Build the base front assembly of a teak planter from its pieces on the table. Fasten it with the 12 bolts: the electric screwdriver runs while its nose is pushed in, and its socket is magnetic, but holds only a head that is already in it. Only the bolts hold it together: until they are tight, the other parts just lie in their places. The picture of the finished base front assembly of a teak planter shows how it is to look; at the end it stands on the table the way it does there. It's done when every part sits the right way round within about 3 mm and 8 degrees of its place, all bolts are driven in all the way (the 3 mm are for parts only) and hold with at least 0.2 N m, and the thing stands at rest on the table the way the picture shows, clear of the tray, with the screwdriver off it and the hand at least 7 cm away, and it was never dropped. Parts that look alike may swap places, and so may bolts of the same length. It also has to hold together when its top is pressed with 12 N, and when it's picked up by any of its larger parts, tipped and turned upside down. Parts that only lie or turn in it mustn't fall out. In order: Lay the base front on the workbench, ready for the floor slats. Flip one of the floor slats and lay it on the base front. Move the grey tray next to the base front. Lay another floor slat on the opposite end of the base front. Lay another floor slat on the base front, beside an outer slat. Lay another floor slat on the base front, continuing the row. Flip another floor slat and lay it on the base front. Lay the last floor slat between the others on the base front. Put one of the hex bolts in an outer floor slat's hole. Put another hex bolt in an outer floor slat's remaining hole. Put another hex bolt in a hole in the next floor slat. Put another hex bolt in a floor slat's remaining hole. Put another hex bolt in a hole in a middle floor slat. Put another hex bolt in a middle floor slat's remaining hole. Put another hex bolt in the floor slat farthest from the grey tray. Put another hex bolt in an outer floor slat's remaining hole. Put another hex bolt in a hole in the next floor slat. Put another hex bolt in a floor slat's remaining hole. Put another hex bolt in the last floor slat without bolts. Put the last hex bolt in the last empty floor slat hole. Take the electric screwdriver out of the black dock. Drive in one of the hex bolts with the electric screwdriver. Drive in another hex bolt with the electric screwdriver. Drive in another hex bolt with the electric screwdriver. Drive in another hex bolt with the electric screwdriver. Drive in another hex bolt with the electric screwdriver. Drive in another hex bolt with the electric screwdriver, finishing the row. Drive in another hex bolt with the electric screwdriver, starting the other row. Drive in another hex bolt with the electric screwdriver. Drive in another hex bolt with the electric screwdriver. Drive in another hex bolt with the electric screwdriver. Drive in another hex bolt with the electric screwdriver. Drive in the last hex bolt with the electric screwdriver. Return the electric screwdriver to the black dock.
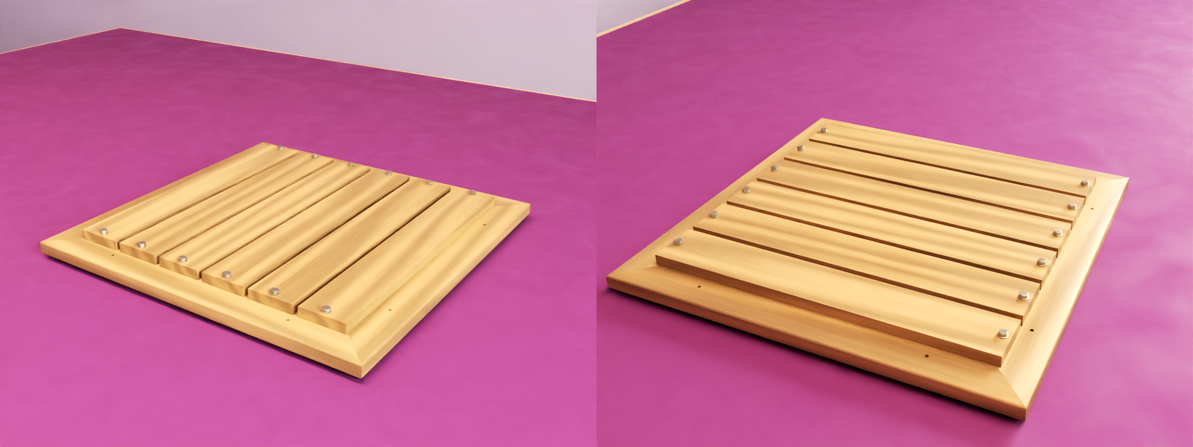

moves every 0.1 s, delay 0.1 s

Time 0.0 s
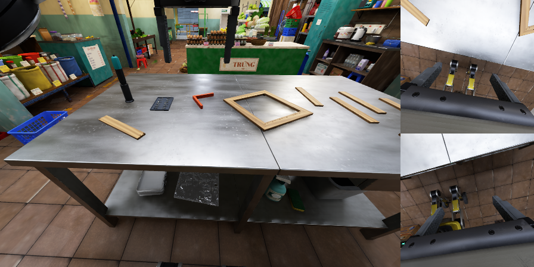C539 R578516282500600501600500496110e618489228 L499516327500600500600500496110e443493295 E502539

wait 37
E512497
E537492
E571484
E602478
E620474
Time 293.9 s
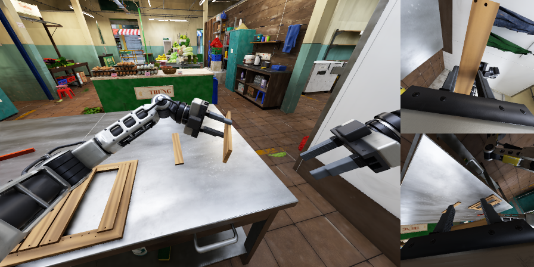C532 R565561308433573513475495403058e627545238 L523553339596521481522402501038e421564302 E511533

R493495503513489506500 L503480496501500483500
R494496503514489506500 L503483497500500486500
R493495504514489506500 L502488498500500490500
R493495503514489506500 L501493498501501495500
R493494504515490506500 L500497499500500498500
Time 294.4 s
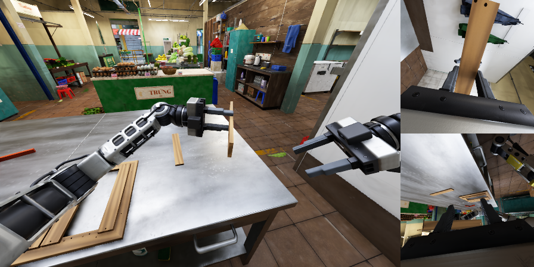C532 R562559310423561515495518402058e627548237 L524546338598500481500400500038e423571300 E511533

R493494503515490505500 L500499500500500499500
R493495503515491505500
R494495503515491506500
R494494504516491506500
R493494504516492505500
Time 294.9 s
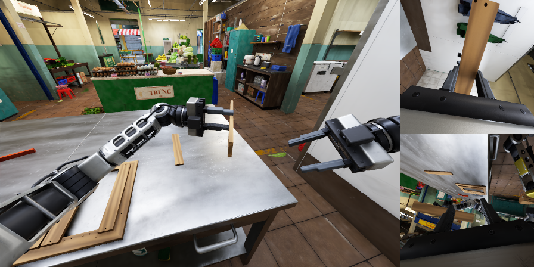C532 R558556312414548517508546411058e626552237 L524546338598499481499400500038e424571300 E511533

R493494503516493505500
R494495503517493505500
R495495503517493505500
R494494503517494505500
R494494503517495505500e498508501
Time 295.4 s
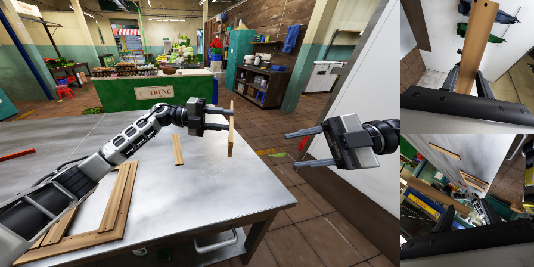C532 R555553313408535518513571431058e624557238 L524546338598500481500400500038e424571300 E511533

R494494503517495505500
R495495504517495505500
R494495503518495505500
R494495503518496505500
R494494504518497505500
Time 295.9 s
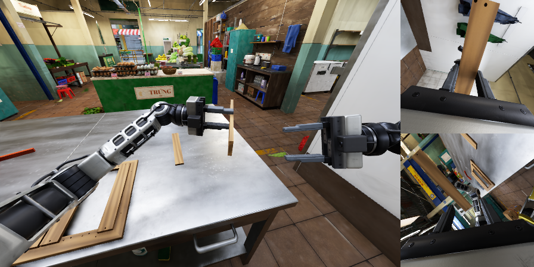C532 R552549315404520519511591459058e622563239 L524545338598500481500400500038e424571300 E511533

R494494504517498505500
R494494503517498505500
R494494503518498505500
R492495504517499505500
R487495504514500504500e493510506
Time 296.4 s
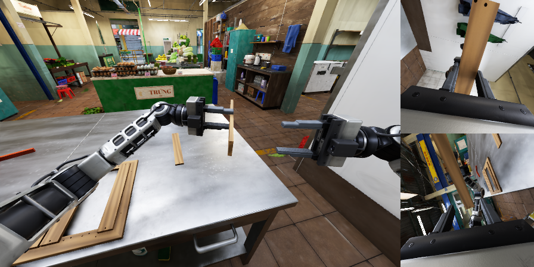C532 R549546317402506519503599488058e619569241 L524545338598500481500400500038e424571300 E511533

R480496505510500502500
R471498506505500501500
R466500507
R466500507
R471500506500500500500
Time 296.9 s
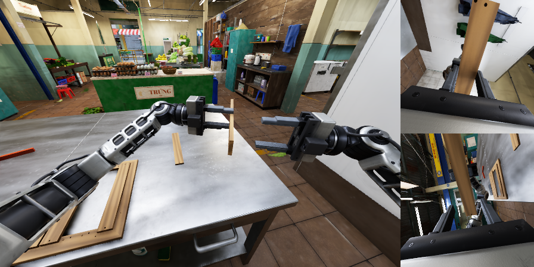C532 R533545320402500520500600500058e612573248 L524544338598500481500400500038e424570300 E511533

R480500503
R490500502
R496500501
hold
hold
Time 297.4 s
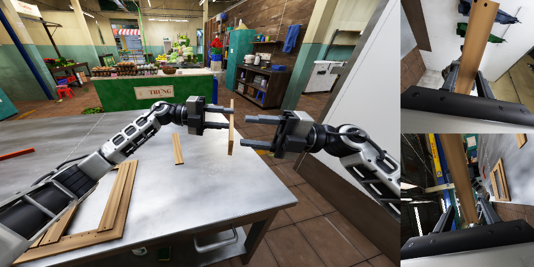C532 R527545321402500520500600500058e610574251 L524544338598500481500400500038e424570300 E511533

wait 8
R499500500
R497500501
R494500501
R491500501
R489499501
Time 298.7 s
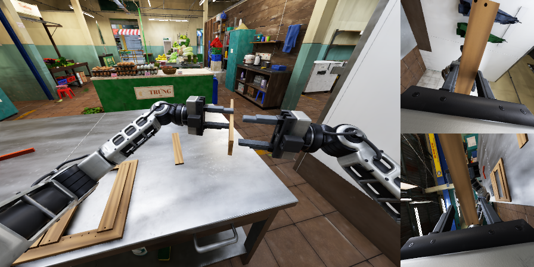C532 R525545322402500520500600500058e609574252 L524544338598500481500400500038e424570300 E511533

R489499502
R490499502500501500500
R493500501
R496500501499500500500
R498500501
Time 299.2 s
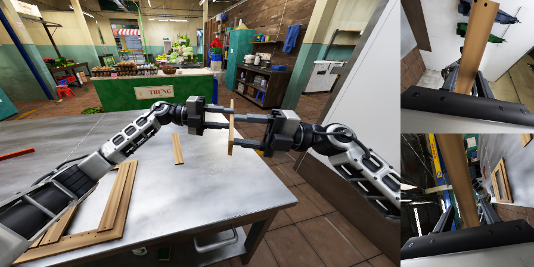C532 R521544323402500520500600500058e608574254 L524544338598500481500400500038e424570300 E511533

hold
hold
R500500500500500500460
R500500500500500500460
R500500500500500500461
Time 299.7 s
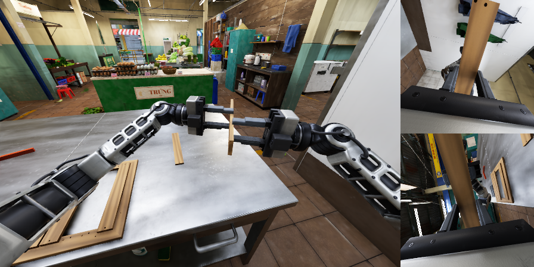C532 R521544323402500520500600499038e607574255 L524544338598500481500400500038e424570300 E511533

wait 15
L500500500500500500522
hold
hold
hold
hold
L499500500
L496500501
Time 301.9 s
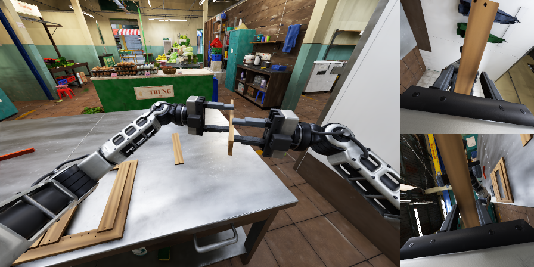C532 R521545323402501520500600499038e607574255 L524544338598500481500400500060e424570300 E511533

L490500502
L484500503
L478500504
L474500505
L475500505
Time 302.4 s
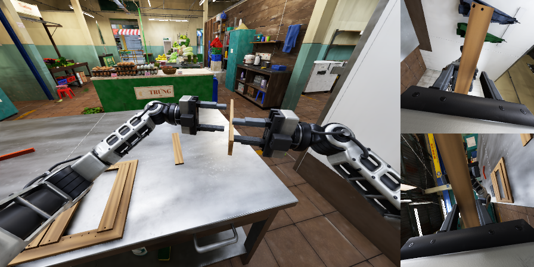C532 R521544323402500520500600499038e607574255 L518544339598500481500400500060e420570299 E511533

L477500505
L483500504
L490500502
L495500501
hold
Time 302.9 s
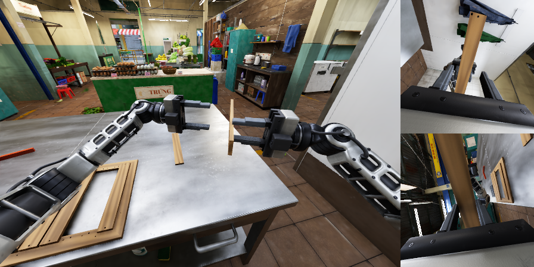C532 R521544323402501520500600499038e607574255 L507544341598499481499400500060e415570296 E511533

hold
hold
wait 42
R502501499500500499500 L498501500500500501500
R504502498500500497500 L496501500
R509505497499500493500 L490503499501500505500
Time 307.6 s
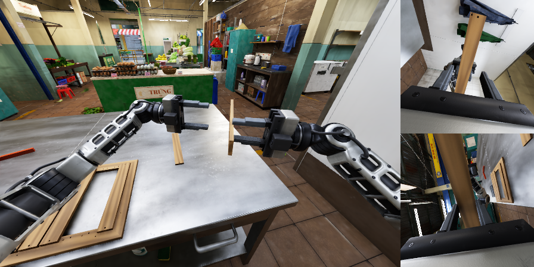C532 R521545322402502520501600499038e608574254 L507545342598500481500400500060e414570296 E511533

R515508495498500488500 L485506497502500509500
R520511492497500485500 L482509495503500513500
R523513490496500482500 L481512494503500516500e480481497
R525514490496500481500 L480513493503500517500
R525513490496500481500e516475492 L480512493503500517500
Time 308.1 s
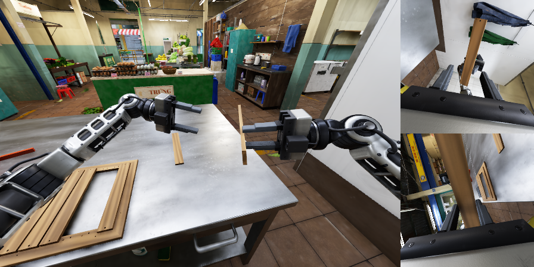C532 R531550319406527520526596494038e617563251 L498549339596522482521402496060e405562294 E511533

R525513490496500481500 L480512493504500518500
R526513490496500481500 L480512493504500518500
R526513490496500481500 L480513493503501518500
R527513490496500481500 L480512493503501518500
R527513490496499481500 L479512493504500518500
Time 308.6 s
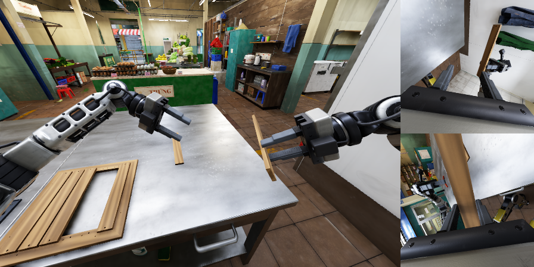C532 R544557314421559517558581487038e622553247 L487556336584552484551415490060e399553293 E511533

R527512490496499481500 L479512493504500518500
R527512490497500481500 L479512493503500518500
R528512490497500481500 L479511493503500517500
R528511489496500482500 L478511493503500517500
R527511489496500481500 L478511494503500518500
